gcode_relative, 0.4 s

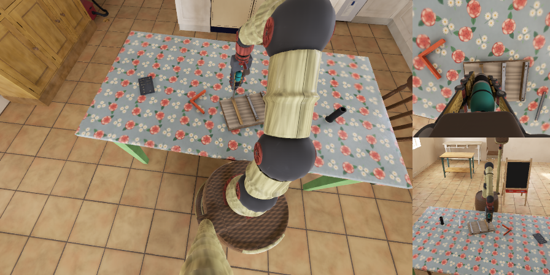R 586 -190 933, 1 -3 -100, -8 -100 3, 34. Base. Camera 35 170 1632, 38 -13 -92, -31 -95 0

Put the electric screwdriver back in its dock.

G91 G1 X0.0 Y0.0 Z0.0 A0.0 B0.0 C0.0 S0.0
